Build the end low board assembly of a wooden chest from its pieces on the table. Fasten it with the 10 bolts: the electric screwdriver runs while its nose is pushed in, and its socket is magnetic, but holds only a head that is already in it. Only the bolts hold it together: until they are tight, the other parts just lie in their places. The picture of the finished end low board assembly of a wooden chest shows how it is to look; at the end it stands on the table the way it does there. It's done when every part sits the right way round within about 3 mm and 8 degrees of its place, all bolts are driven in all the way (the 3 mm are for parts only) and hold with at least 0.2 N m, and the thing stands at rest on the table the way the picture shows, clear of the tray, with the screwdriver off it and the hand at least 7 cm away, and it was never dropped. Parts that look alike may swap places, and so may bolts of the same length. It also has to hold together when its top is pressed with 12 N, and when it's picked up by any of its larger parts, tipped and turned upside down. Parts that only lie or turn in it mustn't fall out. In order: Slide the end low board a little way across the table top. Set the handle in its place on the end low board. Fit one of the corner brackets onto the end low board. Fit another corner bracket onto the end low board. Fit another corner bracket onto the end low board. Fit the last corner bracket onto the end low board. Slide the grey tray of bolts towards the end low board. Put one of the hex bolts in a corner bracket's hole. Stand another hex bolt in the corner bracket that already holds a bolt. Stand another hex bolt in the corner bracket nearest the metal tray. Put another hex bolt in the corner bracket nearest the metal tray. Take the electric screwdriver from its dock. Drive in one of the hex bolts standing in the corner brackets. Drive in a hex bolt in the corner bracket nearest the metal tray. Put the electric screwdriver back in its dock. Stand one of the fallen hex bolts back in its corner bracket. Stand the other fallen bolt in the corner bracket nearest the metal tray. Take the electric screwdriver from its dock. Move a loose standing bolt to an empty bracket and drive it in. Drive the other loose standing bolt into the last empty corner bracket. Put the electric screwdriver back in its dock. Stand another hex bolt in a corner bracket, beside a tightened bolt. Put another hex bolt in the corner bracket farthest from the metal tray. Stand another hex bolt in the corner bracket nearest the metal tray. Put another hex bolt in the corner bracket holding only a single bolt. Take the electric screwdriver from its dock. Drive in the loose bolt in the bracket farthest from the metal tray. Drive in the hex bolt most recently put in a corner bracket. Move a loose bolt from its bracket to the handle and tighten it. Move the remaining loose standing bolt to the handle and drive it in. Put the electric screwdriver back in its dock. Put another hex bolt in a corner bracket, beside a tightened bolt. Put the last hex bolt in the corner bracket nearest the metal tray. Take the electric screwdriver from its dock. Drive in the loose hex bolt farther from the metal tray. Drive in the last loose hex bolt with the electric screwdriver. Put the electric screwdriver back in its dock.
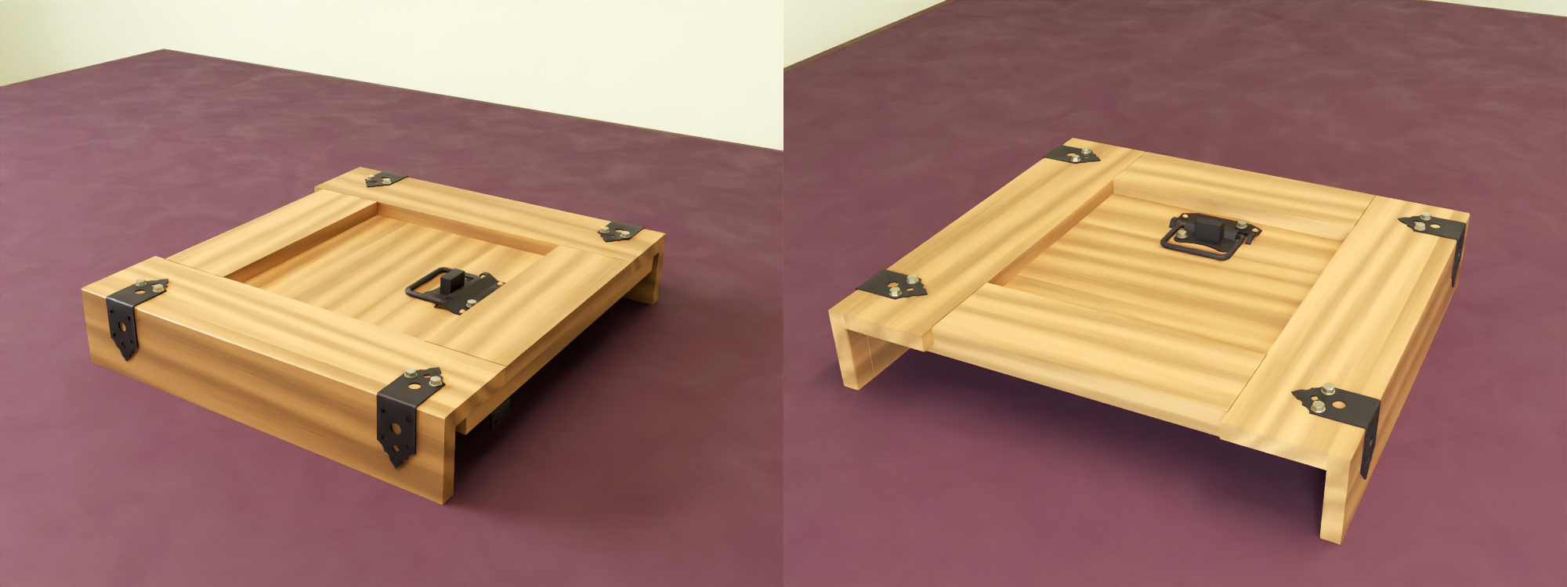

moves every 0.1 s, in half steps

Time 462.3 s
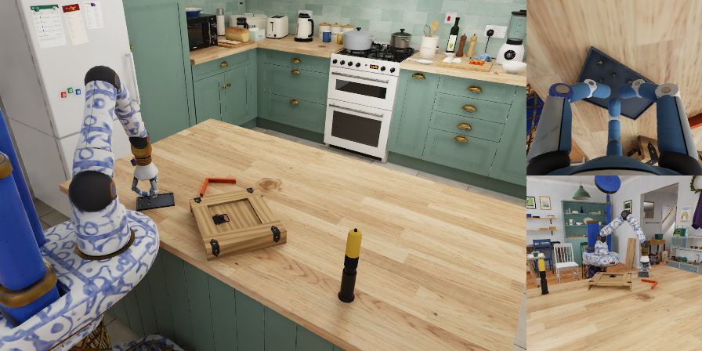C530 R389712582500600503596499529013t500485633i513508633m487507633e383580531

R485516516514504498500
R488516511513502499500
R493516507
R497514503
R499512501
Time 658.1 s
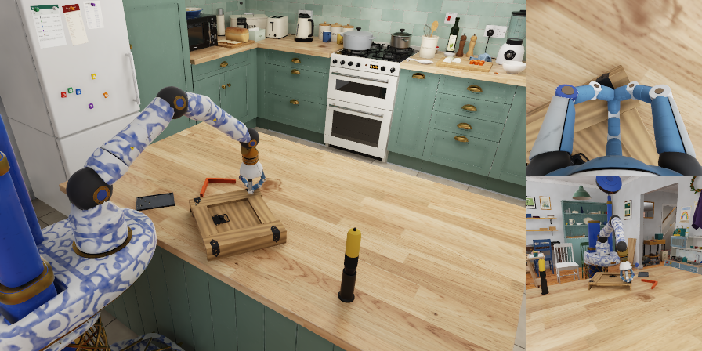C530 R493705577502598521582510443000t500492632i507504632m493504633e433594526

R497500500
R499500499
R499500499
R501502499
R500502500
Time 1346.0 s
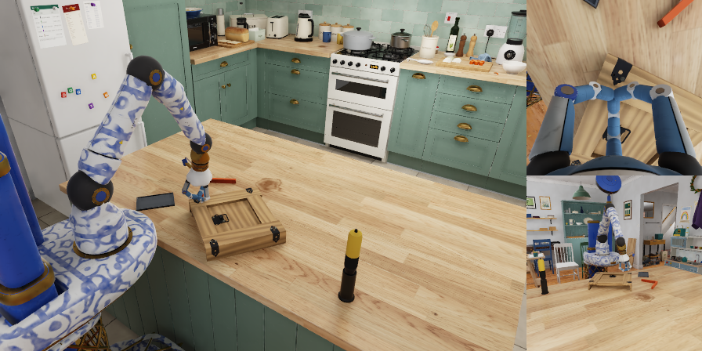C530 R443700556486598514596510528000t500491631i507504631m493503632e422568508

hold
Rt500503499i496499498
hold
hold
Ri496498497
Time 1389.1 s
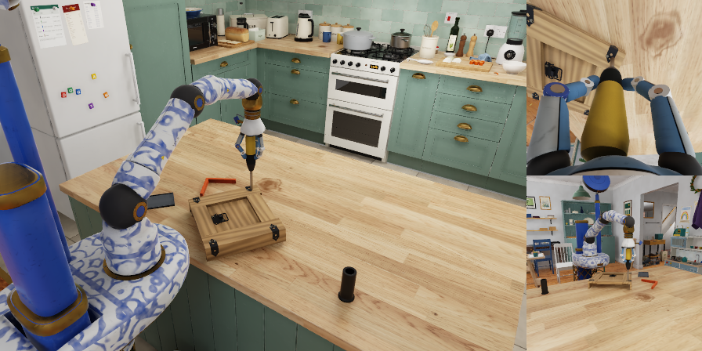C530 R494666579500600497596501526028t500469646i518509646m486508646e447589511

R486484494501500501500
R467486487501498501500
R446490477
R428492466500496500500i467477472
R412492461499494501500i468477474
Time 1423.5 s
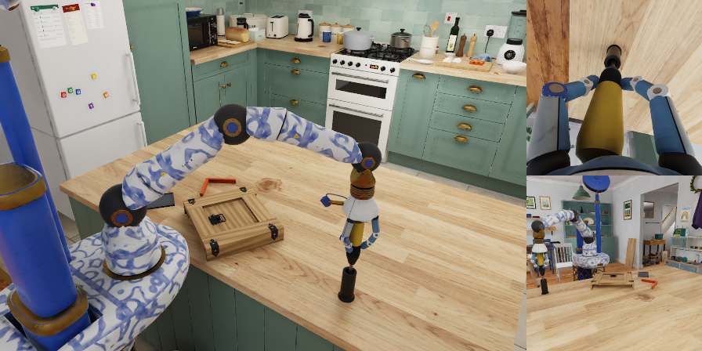C530 R566672457502600495572502569029t500468646i518507646m485506646e483585459

R500530500
hold
hold
hold
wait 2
R500500500
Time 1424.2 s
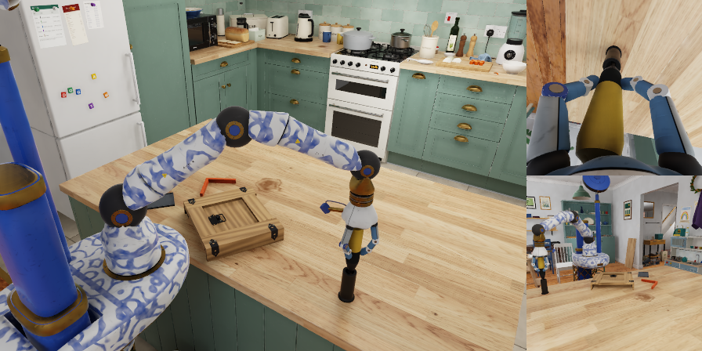C530 R566676457502600495572502569029t500468646i518507646m485506646e484586459

R500504500
R500504500
R497504500
R497504500
R497504500
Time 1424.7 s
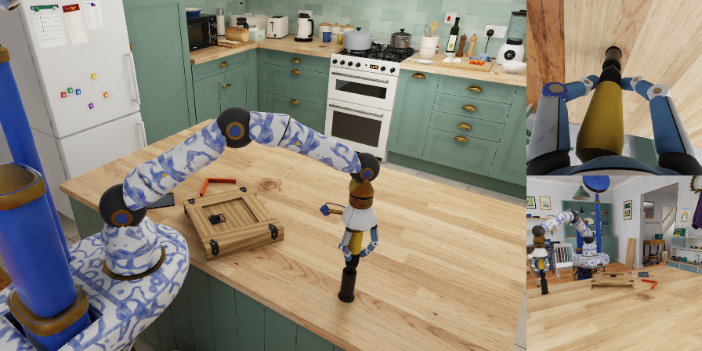C530 R566678457502600495572502569029t500468646i518507646m485506646e485587459

R500506500
R500506500i472476477
R500506500
R500506500
R500506500
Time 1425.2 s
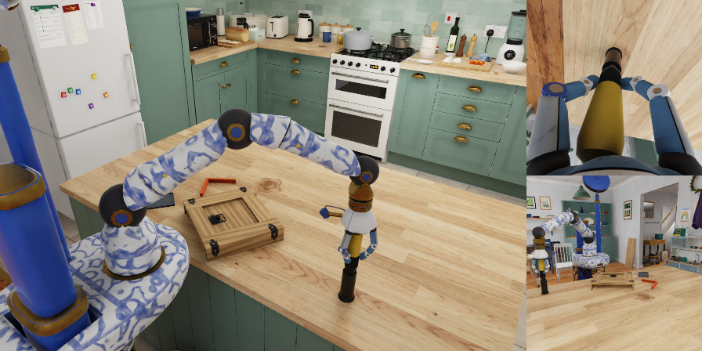C530 R566680456502600494572502569029t500468646i518507646m485506645e485588459

R500496500
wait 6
R501496501
hold
hold
R500496500
R500498500t500528487i477481483m522485484
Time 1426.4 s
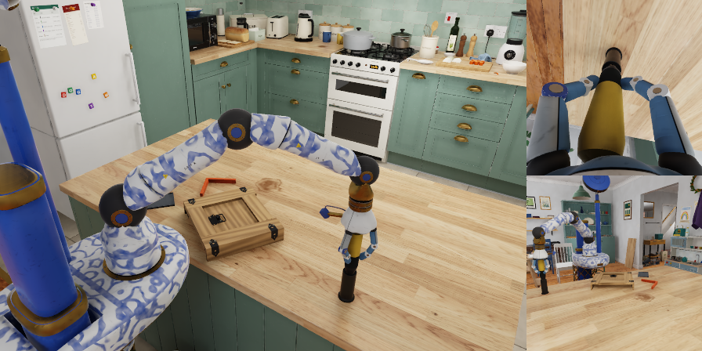C530 R566680457502600494572503569029t500468646i518507646m485506645e485588459

Rt500510497i492493496m508494496
Rt500499500i501500500m499500500
Rt500499500m499500500
Rt500499500i501501500m498500500
Rt500499499i501501499m498500499
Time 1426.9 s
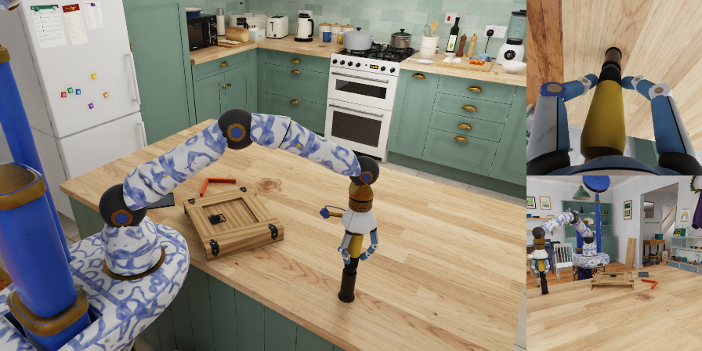C530 R566680457502600495572502569034t500465646i520509647m483508646e485588459

Rt500495499i505503499m494503499
Rt500492500i511508499m487509499
Rt500495501i509507500m488509501
Rt500499501m492507501
Rt500497501i506505501m493505501
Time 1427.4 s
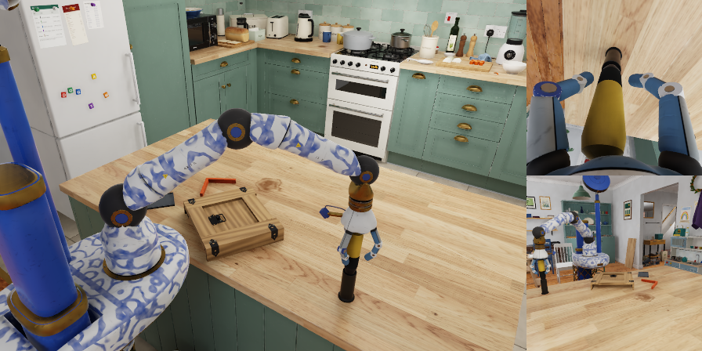C530 R566680457502600494572502569055t500458646i529516646m472515646e485587459

Rt500496500i507505500m493505500
Rt500497500
Rt500501500
Rt500499500i504502500m496502500
Rt500496500i506504500m494504500
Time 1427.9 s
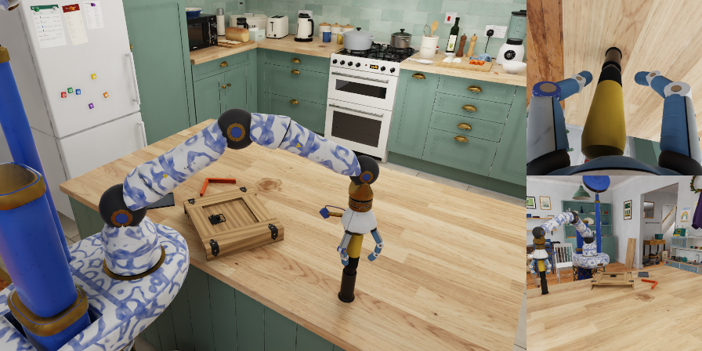C530 R566680457502600494572502569069t500456647i536521646m464521646e485587459

Ri505503500
hold
Rm498501500
hold
R500496500
R500482500
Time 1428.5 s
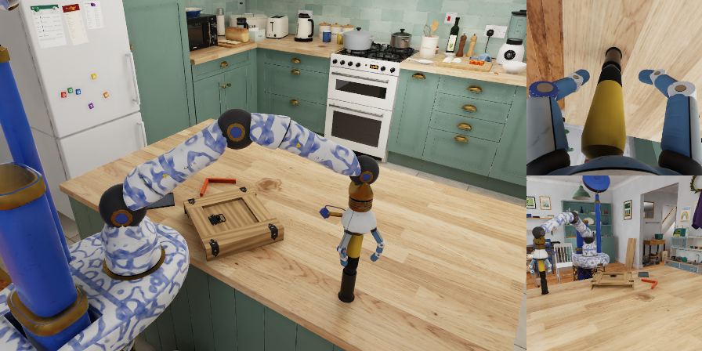C530 R566680457502600494572502569079t500452647i541524646m459524646e485587459

R500466500
R499446501
R499430501
R499424501
R499424499
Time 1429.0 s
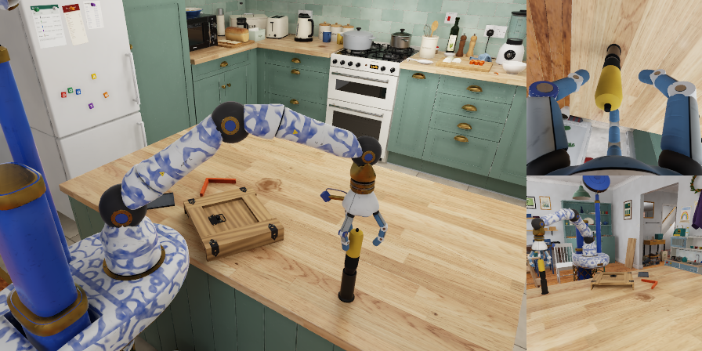C530 R566665457503600495572502569080t500452647i541524646m459524646e482583459

R500424500
R501426501
R500438500
R501452499
R501474499
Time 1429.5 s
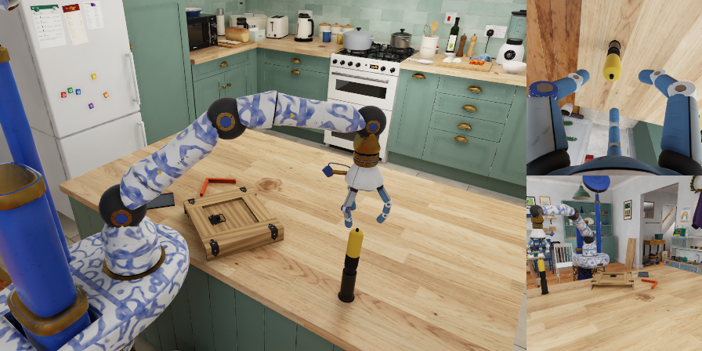C530 R566647457502600494572502569080t500452647i541524646m459524646e480580457

hold
R500500500
hold
hold
hold
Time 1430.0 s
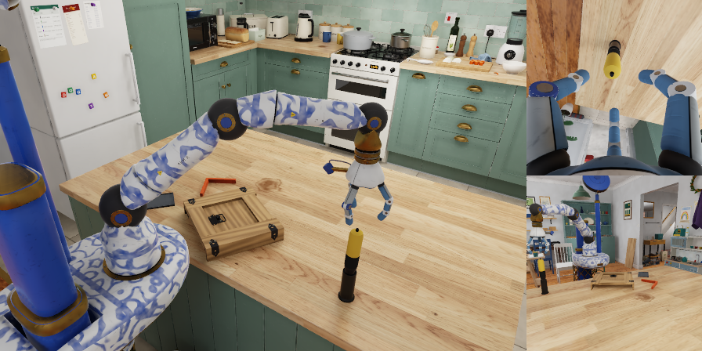C530 R566646457502600494572502569080t500452647i541524646m459524646e481581457

hold
hold
hold
hold
hold
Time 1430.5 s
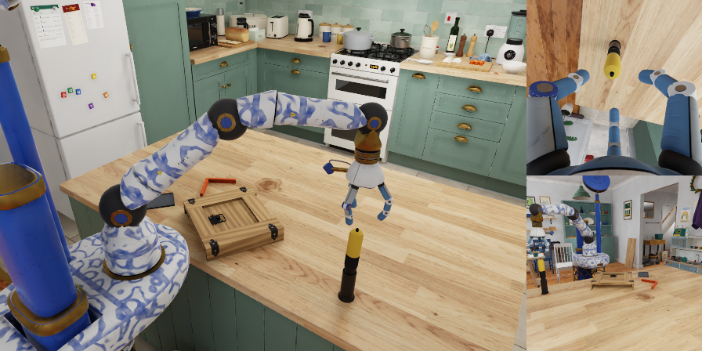C530 R566646457502600494572502569080t500452647i541524646m459524646e481581457

done
